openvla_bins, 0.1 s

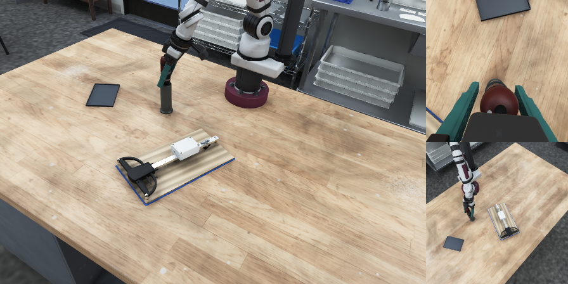R -163 -212 1079, -41 62 67, 29 -61 74, 56. Camera 1448, 8 -75 -66

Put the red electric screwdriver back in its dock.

132 127 126 128 128 128 180
